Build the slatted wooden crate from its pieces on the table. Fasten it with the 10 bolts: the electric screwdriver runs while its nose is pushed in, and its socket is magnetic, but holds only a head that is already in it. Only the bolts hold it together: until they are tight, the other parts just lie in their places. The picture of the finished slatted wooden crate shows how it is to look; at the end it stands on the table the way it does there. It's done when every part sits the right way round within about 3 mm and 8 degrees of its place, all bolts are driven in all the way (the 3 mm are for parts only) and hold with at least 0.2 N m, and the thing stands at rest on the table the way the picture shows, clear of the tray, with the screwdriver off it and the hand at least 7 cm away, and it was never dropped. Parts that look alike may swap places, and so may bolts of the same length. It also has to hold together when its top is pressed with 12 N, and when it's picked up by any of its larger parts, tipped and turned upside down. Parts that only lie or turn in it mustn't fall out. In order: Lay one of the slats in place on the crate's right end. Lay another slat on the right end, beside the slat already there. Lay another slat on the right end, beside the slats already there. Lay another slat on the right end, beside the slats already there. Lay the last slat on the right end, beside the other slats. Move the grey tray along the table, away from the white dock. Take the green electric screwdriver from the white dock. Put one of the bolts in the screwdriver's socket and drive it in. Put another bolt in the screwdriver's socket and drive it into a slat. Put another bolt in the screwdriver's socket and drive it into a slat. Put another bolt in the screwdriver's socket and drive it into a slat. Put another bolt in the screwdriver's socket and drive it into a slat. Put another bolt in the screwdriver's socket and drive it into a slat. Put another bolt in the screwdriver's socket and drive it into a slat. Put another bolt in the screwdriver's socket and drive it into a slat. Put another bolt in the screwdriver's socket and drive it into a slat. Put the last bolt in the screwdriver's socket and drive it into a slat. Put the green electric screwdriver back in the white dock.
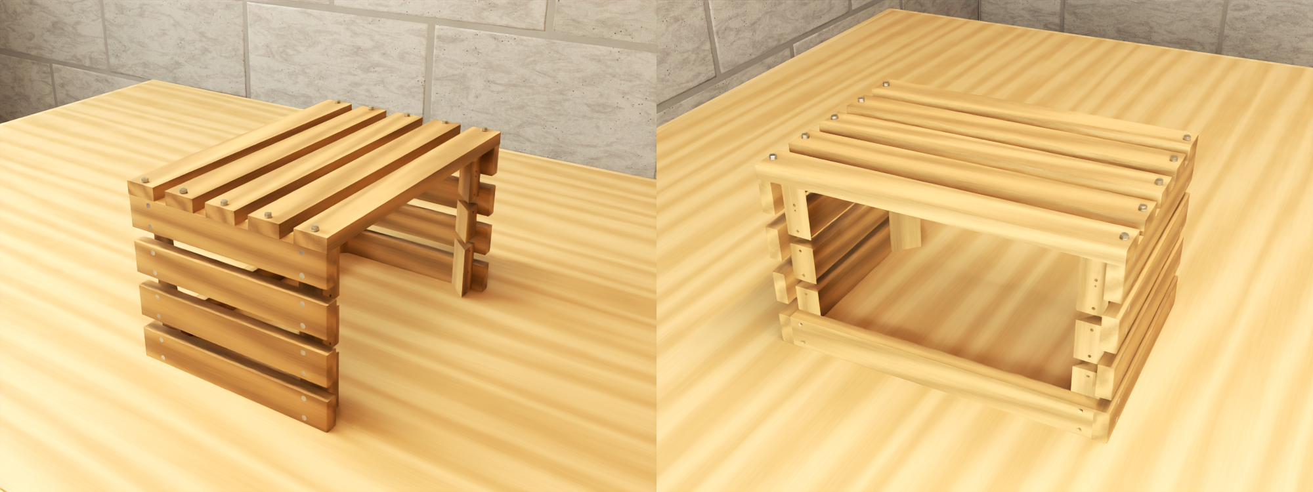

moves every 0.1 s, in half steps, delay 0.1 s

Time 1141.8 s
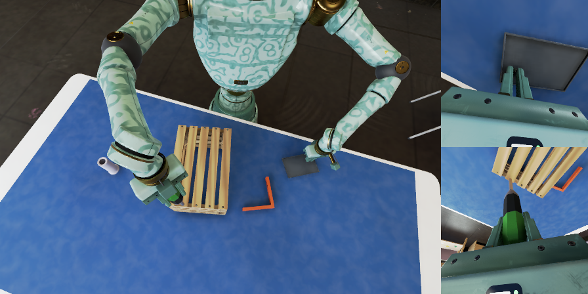C566 R476637272517596477578501562034e443595354 L609724333499600499402499482008e648629381

R500506500 L500484504
L499484508
R499506502 L498488510
L497494507
R500508500
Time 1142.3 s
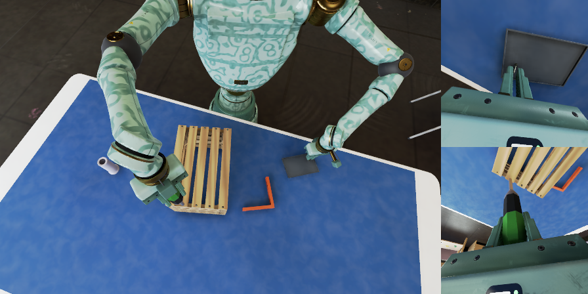C566 R476637272517596477578501562034e443595354 L609721334499600499402499482008e650627382

hold
hold
hold
hold
hold
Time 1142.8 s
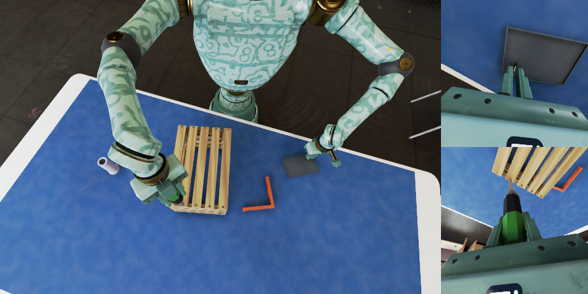C566 R476637272517596477578501562034e443595354 L609721335499600499402499482008e650627382

hold
R500508500
hold
hold
hold
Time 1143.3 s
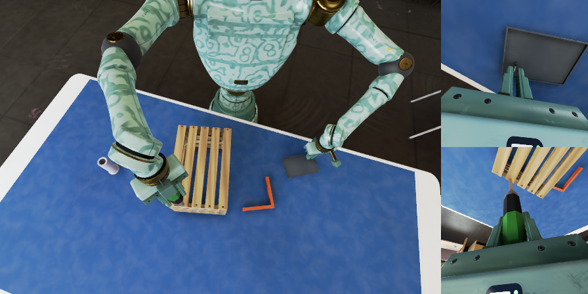C566 R476637272517596477578501562034e443595354 L609721335499600499402499482008e650627382

hold
hold
hold
R500508500
hold
